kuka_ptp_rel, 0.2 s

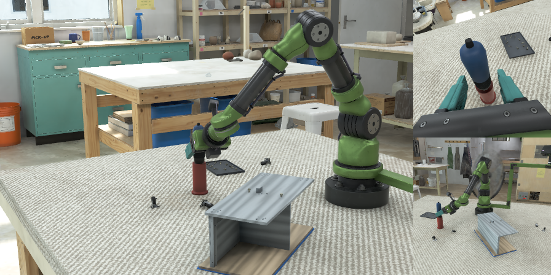R joints -12 32 -28 116 -78 60 -63, 342 -259 123, -12 -84 -53, -99 15 0, 58. Camera 1087 1149 540, -46 -85 -23, -88 48 -2

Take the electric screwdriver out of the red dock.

PTP_REL {A1 0.62, A2 0.09, A3 -0.31, A4 -0.04, A5 -0.23, A6 -0.80, A7 0.08}
